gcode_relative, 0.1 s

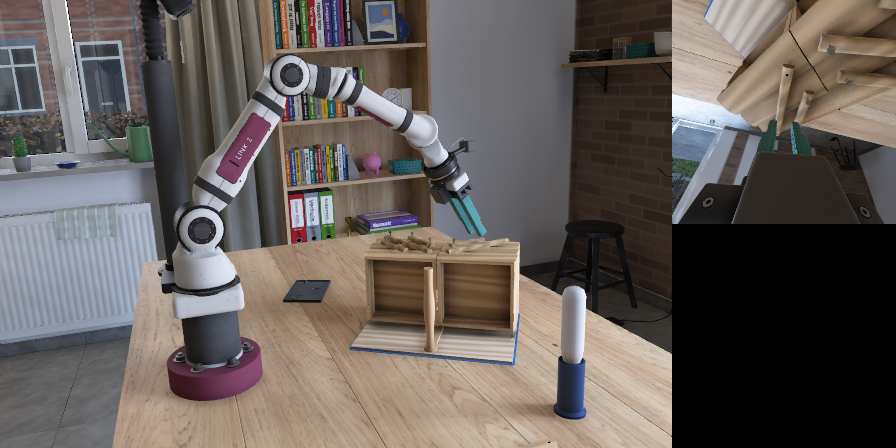R 554 45 208, 50 8 -86, -21 98 -3, 20. Camera -18 -1036 523, 24 94 -23, 96 -26 -6

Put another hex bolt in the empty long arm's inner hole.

G91 G1 X-7.8 Y10.6 Z4.8 A-1.6 B0.0 C3.5 S20.3
